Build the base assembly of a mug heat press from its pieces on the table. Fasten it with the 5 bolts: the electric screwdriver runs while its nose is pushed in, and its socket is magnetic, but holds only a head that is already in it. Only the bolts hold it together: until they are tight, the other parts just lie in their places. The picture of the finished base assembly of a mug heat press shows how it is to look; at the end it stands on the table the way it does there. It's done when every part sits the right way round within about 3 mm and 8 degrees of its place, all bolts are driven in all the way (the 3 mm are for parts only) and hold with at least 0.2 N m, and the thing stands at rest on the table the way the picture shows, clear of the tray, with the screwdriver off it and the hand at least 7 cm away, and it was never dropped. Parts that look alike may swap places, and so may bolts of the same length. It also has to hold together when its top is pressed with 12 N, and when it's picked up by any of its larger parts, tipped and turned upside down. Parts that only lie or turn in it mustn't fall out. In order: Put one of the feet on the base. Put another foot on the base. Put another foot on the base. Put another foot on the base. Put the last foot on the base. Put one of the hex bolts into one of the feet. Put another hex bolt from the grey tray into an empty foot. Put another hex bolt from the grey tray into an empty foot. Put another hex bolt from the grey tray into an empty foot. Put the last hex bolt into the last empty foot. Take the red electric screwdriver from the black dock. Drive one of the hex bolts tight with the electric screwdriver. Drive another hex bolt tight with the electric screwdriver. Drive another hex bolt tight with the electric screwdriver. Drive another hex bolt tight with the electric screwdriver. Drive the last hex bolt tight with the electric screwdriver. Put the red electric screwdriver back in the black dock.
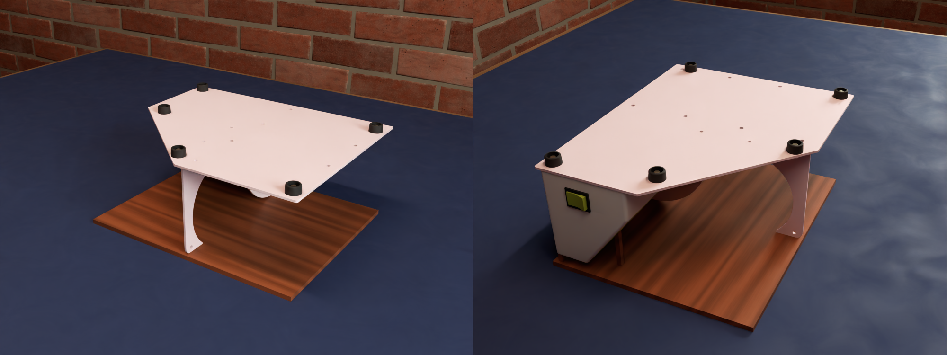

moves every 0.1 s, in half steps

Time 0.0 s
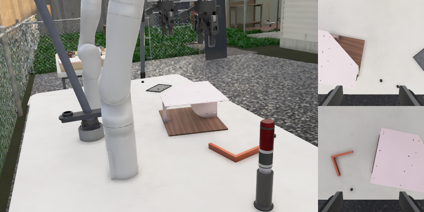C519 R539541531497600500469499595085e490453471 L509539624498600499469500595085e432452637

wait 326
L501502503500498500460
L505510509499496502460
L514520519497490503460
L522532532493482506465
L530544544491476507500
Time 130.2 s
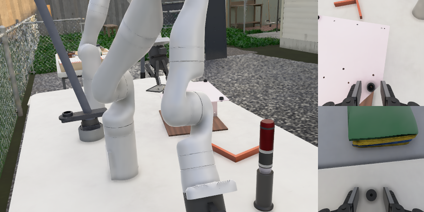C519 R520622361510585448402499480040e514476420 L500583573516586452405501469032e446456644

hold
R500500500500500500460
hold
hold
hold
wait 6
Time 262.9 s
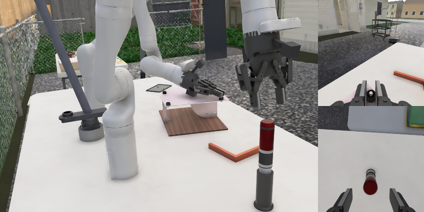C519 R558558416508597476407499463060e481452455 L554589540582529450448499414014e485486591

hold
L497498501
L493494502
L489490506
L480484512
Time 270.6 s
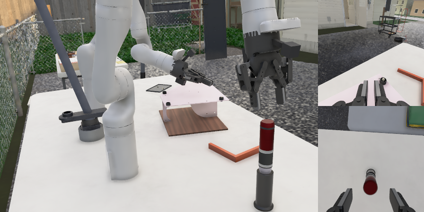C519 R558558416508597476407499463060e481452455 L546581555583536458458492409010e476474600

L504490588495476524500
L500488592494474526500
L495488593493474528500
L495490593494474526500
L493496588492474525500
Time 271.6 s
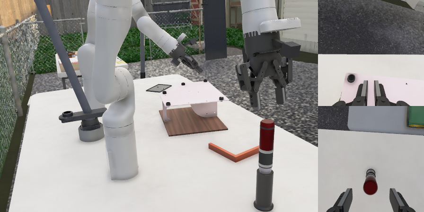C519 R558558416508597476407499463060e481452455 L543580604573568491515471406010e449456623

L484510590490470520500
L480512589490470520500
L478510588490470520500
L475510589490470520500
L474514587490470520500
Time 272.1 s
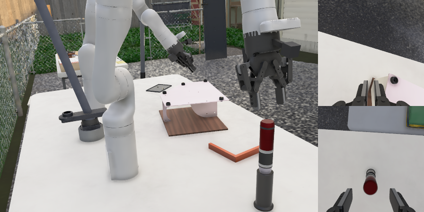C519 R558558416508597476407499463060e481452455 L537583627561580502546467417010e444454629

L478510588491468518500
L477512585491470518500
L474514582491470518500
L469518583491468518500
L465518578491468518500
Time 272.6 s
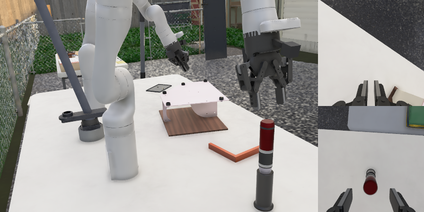C519 R558558416508597476407499463060e481452455 L530586650545589509572470437010e445454630

L463516576489468517500
L462518573489468517500
L464516574492468516500
L465518572492470516500
L462522573490468515500
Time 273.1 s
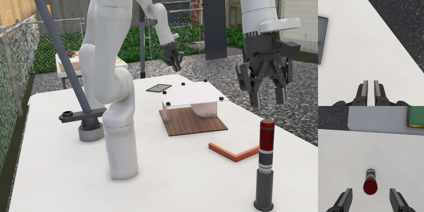C519 R558558416508597476407499463060e481452455 L521591669528595511591477464010e450456634

L463524571490468515500
L463524567490468515500
L462528564490468515500
L459534561490468515500
L459534559490468515500
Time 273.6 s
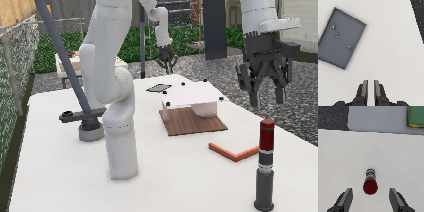C519 R558558416508597476407499463060e481452455 L511598687512599508599489495010e461462642

L461532560490468513500
L465536557490470513500
L467542549491474512500
L474542537494482509500
L482538525498488506500
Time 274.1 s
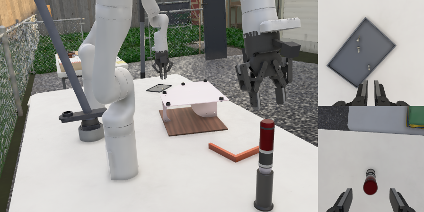C519 R558558416508597476407499463060e481452455 L503607700501600502598499517010e472471653

L491532512
L496524505
L499512502500500500500
hold
hold
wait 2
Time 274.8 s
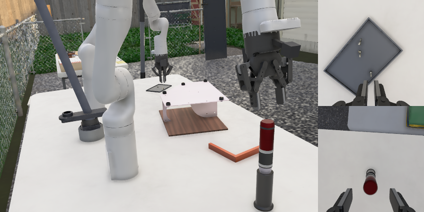C519 R558558416508597476407499463060e481452455 L502613701500600501598500520010e475474656

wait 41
L499504502
L498510506
L496518511
L496524516
L497528514
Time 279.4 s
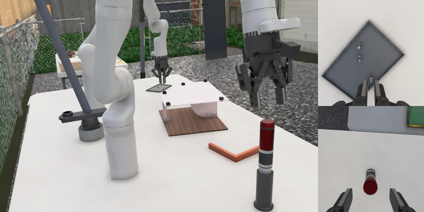C519 R558558416508597476407499463060e481452455 L501616704500600501598500520010e476476659

L497528512
L499522508
L500520504
L502514501
L500510500
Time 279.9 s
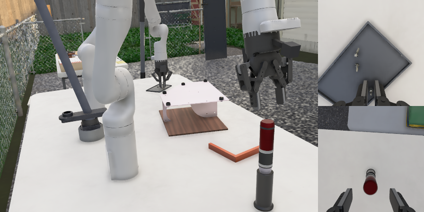C519 R558558416508597476407499463060e481452455 L501622705500600501598500520010e478480662

L500506500
L500506500
hold
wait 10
L500502500500500500495
L500502500500500500495
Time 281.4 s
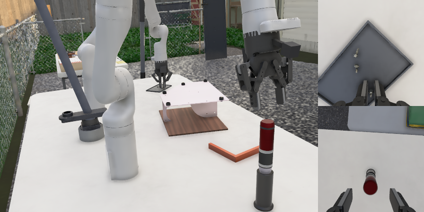C519 R558558416508597476407499463060e481452455 L501623705500600501598500520010e479480663

L500502500500500500495
hold
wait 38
L500498500
L500490500
L503476499
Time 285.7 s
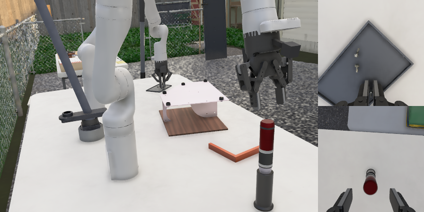C519 R558558416508597476407499463060e481452455 L501622705499600501598500520006e478480662

L508462497503502497500
L515454489505506493500
L529452481509510488500
L543456474513512484500
L556462468517516479500
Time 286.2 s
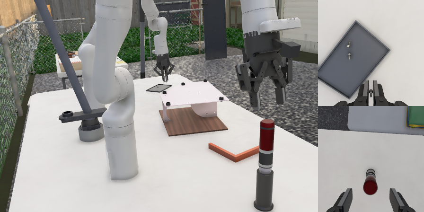C519 R558558416508597476407499463060e481452455 L507611702508599507599491514006e471471654

L562466464518518477500
L566468464521518474500
L569470463521520474500
L570472459521520474500
L567470456521518474500
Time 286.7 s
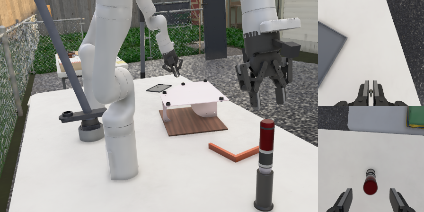C519 R558558416508597476407499463060e481452455 L523603693530593520595470495006e462464647

L562470453521514474500
L557470449520512476500
L557468443520512476500
L560464436521510474500
L560462431523508475500
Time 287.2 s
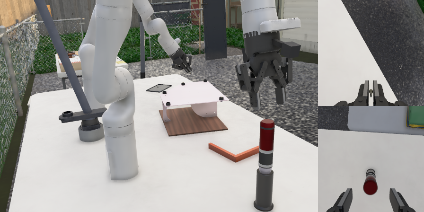C519 R558558416508597476407499463060e481452455 L541594677555577533583451474006e460462644

L558462430525508475500
L554466424526506478500
L551468415525502480500
L541472413526498482500
L529476421525496486500
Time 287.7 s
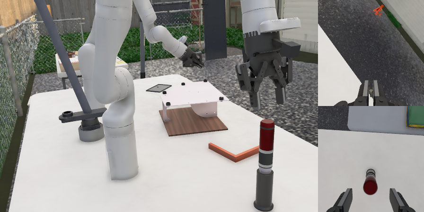C519 R558558416508597476407499463060e481452455 L554584656570555545572444459006e469465626

L521478425522494489500
L518478428520492493500
R500500500 L514482428519492497500
L510484431520490499500
L503488432518490503500e517526446
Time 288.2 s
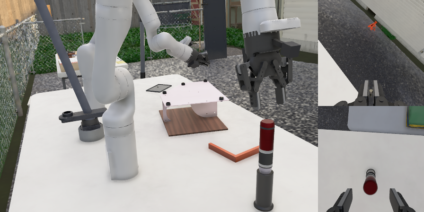C519 R558558416508597476407499463060e481452455 L558578637569542558571448453006e473471604

L498490430517488507500e521526463
L494492429518486509500
L491494419521486513500
L484498416521484517500
L477504418522484521500
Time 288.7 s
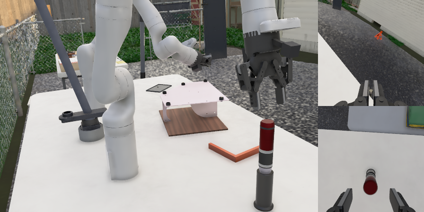C519 R558558416508597476407499463060e481452455 L555576617558537573581464454006e477479590

L472508420523484524500
L470510424521486528500
L468512429519486527500
L473518444516488524500
L479526455513490520500
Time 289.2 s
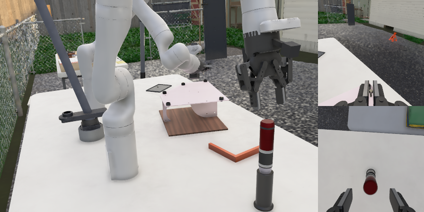C519 R558558416508597476407499463060e481452455 L546579598540534585591492460006e481492574

L491530475510494513500
L496532488506496507500
L502526501
L504516501
hold
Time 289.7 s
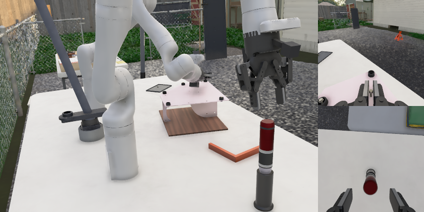C519 R558558416508597476407499463060e481452455 L545586595535532588593500463006e484501569

L502502501
hold
hold
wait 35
L502500505
L506502513
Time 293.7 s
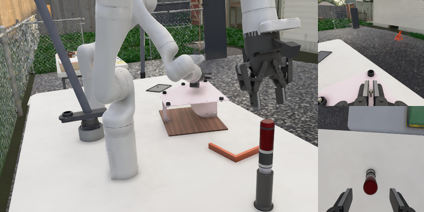C519 R558558416508597476407499463060e481452455 L545586595535532588593500463006e484501569

L511500526
L515500538
L518500546
L518502548
L516502541
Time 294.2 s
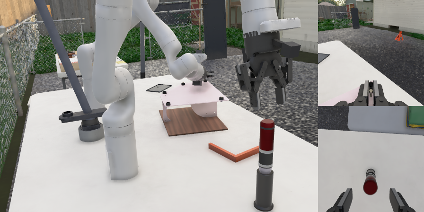C519 R558558416508597476407499463060e481452455 L549586605535532588593500463006e487499574

L512502530
L508506518
L504508510
L501510503502500501500
L500506500
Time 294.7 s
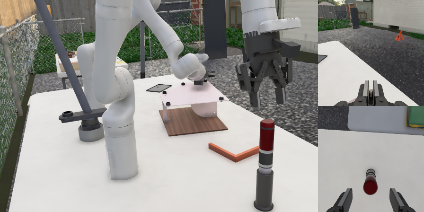C519 R558558416508597476407499463060e481452455 L551588610535532588593500463006e488499576

hold
L500502500
hold
hold
hold
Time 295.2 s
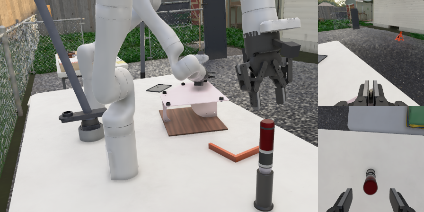C519 R558558416508597476407499463060e481452455 L551589610535532588593500463006e488500576

hold
hold
hold
hold
hold
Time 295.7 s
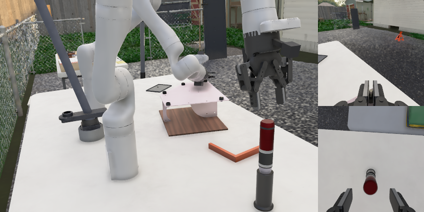C519 R558558416508597476407499463060e481452455 L551589610535532588593500463006e488500576

hold
hold
hold
hold
hold
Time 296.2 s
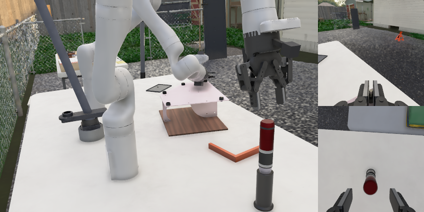C519 R558558416508597476407499463060e481452455 L551589610535532588593500463006e488500576

hold
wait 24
L500498500501500503500
L498498499500500504500
hold
hold
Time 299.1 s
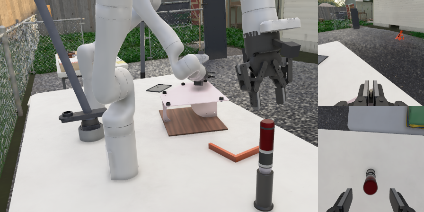C519 R558558416508597476407499463060e481452455 L551588610534532588593502463006e488500576

hold
hold
hold
hold
hold
hold
hold
L502500501
L502498501
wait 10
L500504500
L500508500
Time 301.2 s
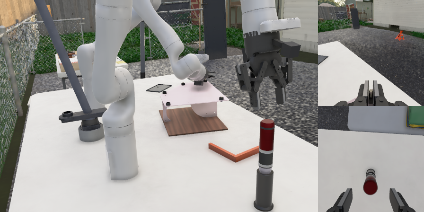C519 R558558416508597476407499463060e481452455 L551588610534532588593502463006e488499576

L500508500
hold
hold
hold
hold
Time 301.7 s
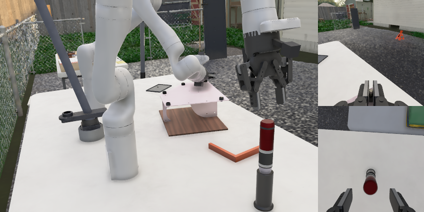C519 R558558416508597476407499463060e481452455 L551589610534532588593502463006e489500576

hold
hold
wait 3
L500500500500500500508
hold
hold
